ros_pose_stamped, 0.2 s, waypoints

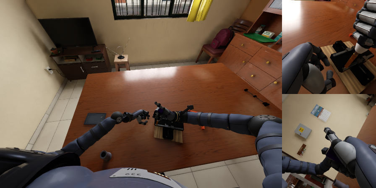R 359 -21 224, -74 62 26, 65 75 9, 0, tips 64 98 78, 21 33 76, 5 30 67, -11 28 62, -27 36 69. L 407 7 71, -20 -76 -61, -97 26 0, 3, tips 17 -34 107, 18 -60 108, 6 -43 74, -10 -41 66, -21 -39 59. Base. Head 9 50. Camera 126 13 693, 63 10 -77, 16 -99 0
right_pose: {position: {x: 0.3587, y: -0.0210, z: 0.2239}, orientation: {x: -0.179, y: -0.582, z: -0.305, w: 0.733}}
right_gripper: {position: 0.0000}
right_thumb: {thumb_x: 0.0642, thumb_y: 0.0975, thumb_z: 0.0775}
right_index: {index_x: 0.0211, index_y: 0.0327, index_z: 0.0755}
right_middle: {middle_x: 0.0053, middle_y: 0.0297, middle_z: 0.0674}
right_ring: {ring_x: -0.0108, ring_y: 0.0281, ring_z: 0.0620}
right_little: {little_x: -0.0272, little_y: 0.0355, little_z: 0.0691}
left_pose: {position: {x: 0.4073, y: 0.0074, z: 0.0707}, orientation: {x: 0.546, y: -0.713, z: 0.268, w: 0.348}}
left_gripper: {position: 0.0029}
left_thumb: {thumb_x: 0.0175, thumb_y: -0.0339, thumb_z: 0.1066}
left_index: {index_x: 0.0182, index_y: -0.0603, index_z: 0.1080}
left_middle: {middle_x: 0.0064, middle_y: -0.0431, middle_z: 0.0741}
left_ring: {ring_x: -0.0096, ring_y: -0.0405, ring_z: 0.0658}
left_little: {little_x: -0.0210, little_y: -0.0391, little_z: 0.0594}
base: {forward: 0.0000, left: 0.0000, turn_left: 0.000}
head: {pan: 0.163, tilt: 0.873}

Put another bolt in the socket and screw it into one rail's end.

right_pose: {position: {x: 0.3607, y: -0.0214, z: 0.2228}, orientation: {x: -0.178, y: -0.581, z: -0.305, w: 0.733}}
right_thumb: {thumb_x: 0.0644, thumb_y: 0.0954, thumb_z: 0.0794}
right_index: {index_x: 0.0213, index_y: 0.0328, index_z: 0.0697}
right_middle: {middle_x: 0.0052, middle_y: 0.0319, middle_z: 0.0608}
right_ring: {ring_x: -0.0110, ring_y: 0.0307, ring_z: 0.0583}
right_little: {little_x: -0.0273, little_y: 0.0361, little_z: 0.0656}
left_pose: {position: {x: 0.4075, y: 0.0074, z: 0.0705}, orientation: {x: 0.546, y: -0.713, z: 0.268, w: 0.349}}
left_gripper: {position: 0.0025}
left_thumb: {thumb_x: 0.0175, thumb_y: -0.0343, thumb_z: 0.1067}
left_index: {index_x: 0.0182, index_y: -0.0602, index_z: 0.1080}
left_middle: {middle_x: 0.0064, middle_y: -0.0432, middle_z: 0.0743}
left_ring: {ring_x: -0.0096, ring_y: -0.0407, ring_z: 0.0662}
left_little: {little_x: -0.0209, little_y: -0.0391, little_z: 0.0595}
head: {pan: 0.161, tilt: 0.873}
